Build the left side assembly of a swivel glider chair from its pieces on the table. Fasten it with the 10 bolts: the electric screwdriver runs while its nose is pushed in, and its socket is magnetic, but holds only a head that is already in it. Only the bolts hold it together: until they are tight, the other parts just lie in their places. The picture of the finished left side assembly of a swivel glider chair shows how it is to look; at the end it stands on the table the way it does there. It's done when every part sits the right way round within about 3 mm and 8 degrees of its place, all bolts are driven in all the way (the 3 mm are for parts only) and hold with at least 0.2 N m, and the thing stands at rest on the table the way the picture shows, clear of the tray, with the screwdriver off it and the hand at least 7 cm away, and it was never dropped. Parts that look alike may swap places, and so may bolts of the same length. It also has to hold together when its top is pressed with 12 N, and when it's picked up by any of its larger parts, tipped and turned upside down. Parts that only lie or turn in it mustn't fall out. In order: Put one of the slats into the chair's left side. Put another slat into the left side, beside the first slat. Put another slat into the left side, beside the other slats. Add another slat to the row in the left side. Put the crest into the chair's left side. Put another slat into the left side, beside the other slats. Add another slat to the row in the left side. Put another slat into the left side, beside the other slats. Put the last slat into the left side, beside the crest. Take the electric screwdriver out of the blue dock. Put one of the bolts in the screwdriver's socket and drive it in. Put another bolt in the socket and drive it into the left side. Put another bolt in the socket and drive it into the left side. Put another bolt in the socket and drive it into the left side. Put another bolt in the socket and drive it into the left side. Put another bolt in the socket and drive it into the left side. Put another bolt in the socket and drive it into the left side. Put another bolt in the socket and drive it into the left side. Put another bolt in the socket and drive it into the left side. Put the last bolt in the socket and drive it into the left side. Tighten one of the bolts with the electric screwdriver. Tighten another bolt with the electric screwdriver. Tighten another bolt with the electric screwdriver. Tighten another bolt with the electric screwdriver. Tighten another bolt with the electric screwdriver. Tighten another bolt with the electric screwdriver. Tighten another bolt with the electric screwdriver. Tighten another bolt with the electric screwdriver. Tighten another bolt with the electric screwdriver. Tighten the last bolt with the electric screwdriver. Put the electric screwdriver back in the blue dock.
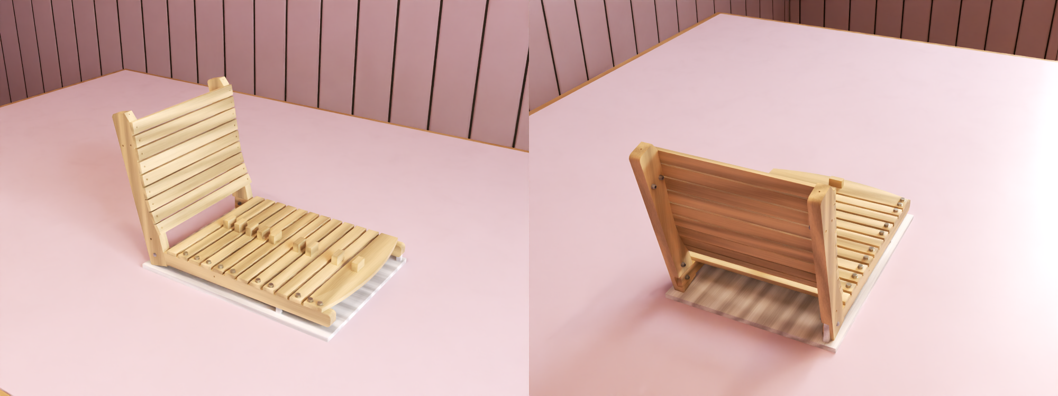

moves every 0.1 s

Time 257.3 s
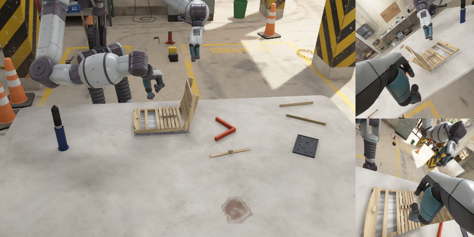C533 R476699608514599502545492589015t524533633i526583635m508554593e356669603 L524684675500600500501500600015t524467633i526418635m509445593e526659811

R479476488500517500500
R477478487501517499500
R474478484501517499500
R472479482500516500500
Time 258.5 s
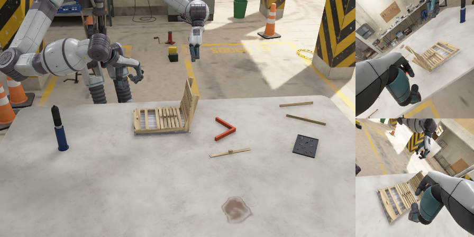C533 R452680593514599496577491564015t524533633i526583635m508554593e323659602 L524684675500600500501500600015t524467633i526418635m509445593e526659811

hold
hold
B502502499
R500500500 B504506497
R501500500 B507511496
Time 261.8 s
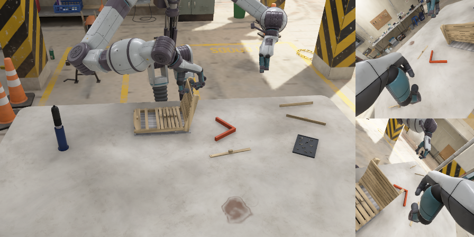C533 R519680579513599493590492544015t524533633i526583635m508554593e396659618 L609684642500600500524500597015t524467633i526418635m509445593e642659773

hold
hold
hold
hold
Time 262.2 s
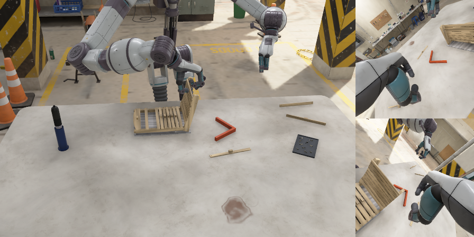C533 R519680579513599493589491544015t524533633i526583635m508554593e396659618 L608684642500600500524500597015t524467633i526418635m509445593e642659773

hold
hold
hold
hold
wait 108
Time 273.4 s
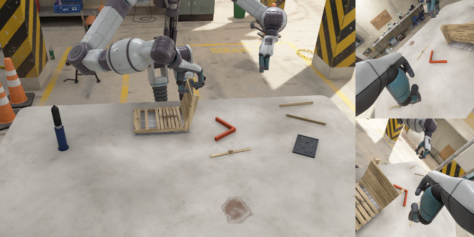C533 R519680579513599493589491544015t524533633i526583635m508554593e396659618 L608684642500600500524500597015t524467633i526418635m509445593e642659773

R502502499
R510508494
R519516489500501500500
R527522484501503501500
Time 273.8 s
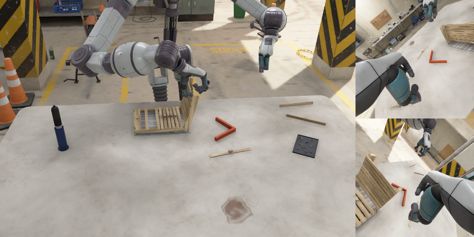C533 R524685576513599493590491543015t524533633i526583635m508554593e400661617 L608684642500600500524500597015t524467633i526418635m509445593e642659773

R532527480501504502500
R535530478502505502500
R536532477502506501500
R537533477501507501500
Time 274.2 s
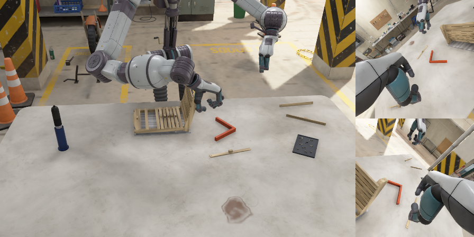C533 R537696567510599496593492537015t524533633i526583635m508554593e416666613 L608684642500600500524500597015t524467633i526418635m509445593e642659773

R537533478501507502500
R535535480501506502500
R533535480501506501500
R530536481501507501500
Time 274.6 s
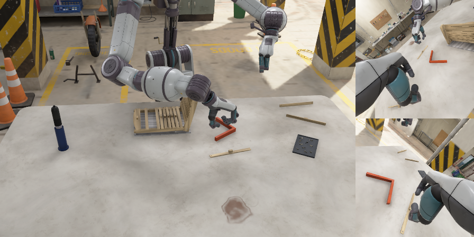C533 R554713557506600500596494527015t524533633i526583635m508554593e434670611 L608684642500600500524500597015t524467633i526418635m509445593e642659773

R526536480501506501500
R520538484500505501500
R515539489500504500500
R507535495499503500500
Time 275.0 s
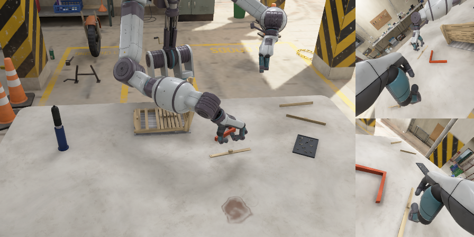C533 R561728552505600502598495521015t524533633i526583635m508554593e447673612 L608684642500600500524500597015t524467633i526418635m509445593e642659773

R502528499499502500500
R500521500
R499515500
R499508500
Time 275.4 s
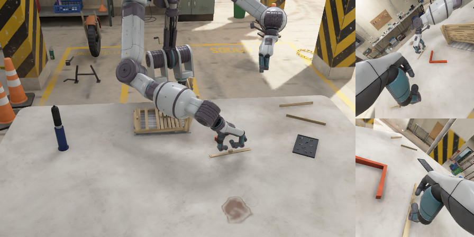C533 R562738551505600501598495519015t524533633i526583635m508554593e450675614 L608684642500600500524500597015t524467633i526418635m509445593e642659773

hold
hold
R500500500
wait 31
R500501499
R501506498
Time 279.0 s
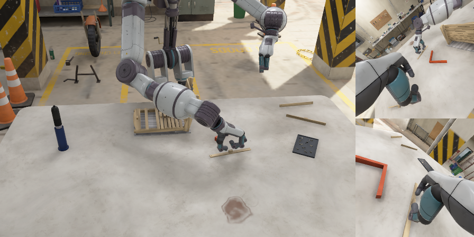C533 R562738551505600501598495519015t524533633i526583635m508554593e450675614 L608684642500600500524500597015t524467633i526418635m509445593e642659773

R501509498
R501509499
R501506499
R501504500
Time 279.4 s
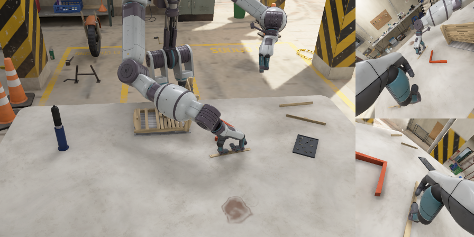C533 R562742551505600501598495519015t524533633i526583635m508554593e452676614 L608684642500600500524500597015t524467633i526418635m509445593e642659773

hold
hold
Rt500501500i500498500
Rt500503500i500495500
R500501500t500503500
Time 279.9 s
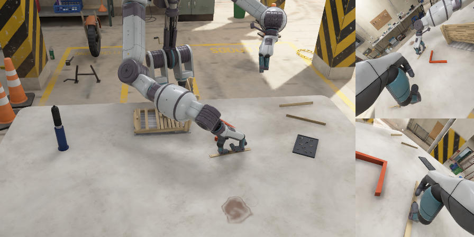C533 R562742551505600501598495519013t524534633i526580635m508554593e452676615 L608684642500600500524500597015t524467633i526418635m509445593e642659773

Rt500503500i500495500
Rt500503500i500495500
Ri500495500
Rt500503500i500495500
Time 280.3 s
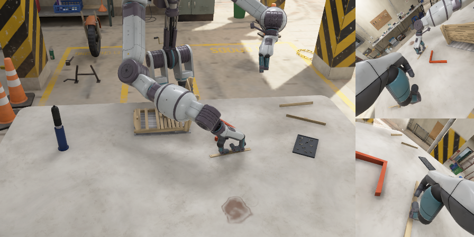C533 R562742551505600501598495519007t524537633i527575635m508554593e452676615 L608684642500600500524500597015t524467633i526418635m509445593e642659773

Rt500498500i500495500
Rt500500499i500499499
Rt501503499i501498498m500500497
Rt501506498i501497498m500499496
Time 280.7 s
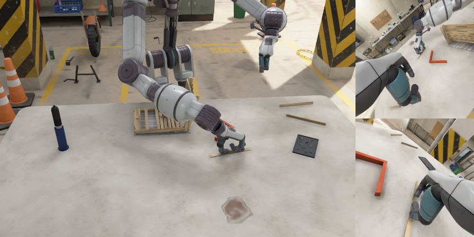C533 R563742551505600501598495519006t524537632i527572635m508554592e452676615 L608684642500600500524500597015t524467633i526418635m509445593e642659773

Rm500500496
Rt500506499i500495498m500500496
Rm500500496
Ri501495498m500500496
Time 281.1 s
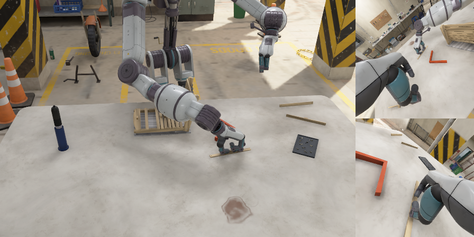C533 R562742551505600501598495519004t524539633i527572635m509554586e452676615 L608684642500600500524500597015t524467633i526418635m509445593e642659773

Rm500500496
Rm500500496
Rt501505498m500500496
Rm500501497
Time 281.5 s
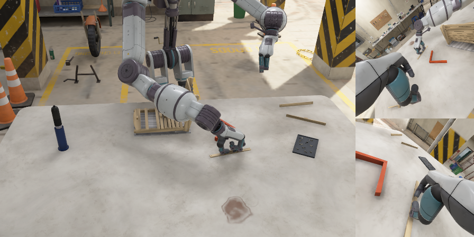C533 R562742551505600501598495519004t524539633i527572635m509554581e452676615 L608684642500600500524500597015t524467633i526418635m509445593e642659773

hold
Rm500501499
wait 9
R500500500
R500491500500501500500t501504499
R500478500500503500500
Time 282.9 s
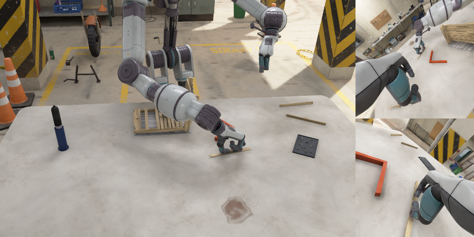C533 R563741551505600501598495518005t524539633i527572635m509556579e451676614 L608684642500600500524500597015t524467633i526418635m509445593e642659773

R494466500500506500500
R485460501500510500500i500496499
R472463501500514500500
R461469500501517500500
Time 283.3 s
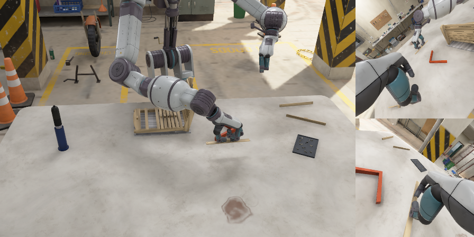C533 R556725551505600499600495504005t524539633i527573636m509556579e439675615 L608684642500600500524500597015t524467633i526418635m509445593e642659773

R455480499501518500500
R456488498501518500500
R456494499501518500500
R456497500501518500500
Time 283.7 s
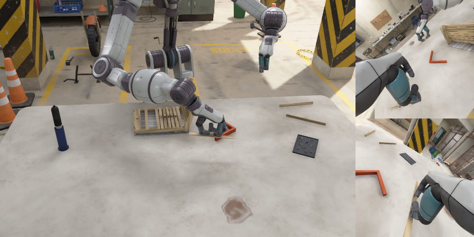C533 R537718550504600499597495476005t524539633i527573636m509556579e419675621 L608684642500600500524500597015t524467633i526418635m509445593e642659774

R456499501500517500500
R457500501500517500500
R457501503500518500500
R459501506500518500500
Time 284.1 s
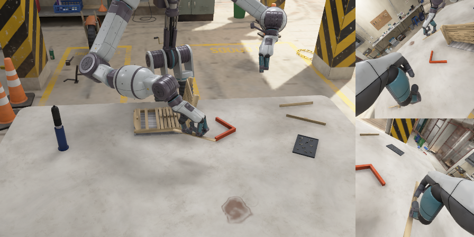C533 R518718551505600498587495451005t524539633i527573636m509556579e402675631 L608684642500600500524500597015t524467633i526418635m509445593e642659774

R461502511500518501500
R462502515501518501500t500504499
R464503521500518500500
R467503525500518500500
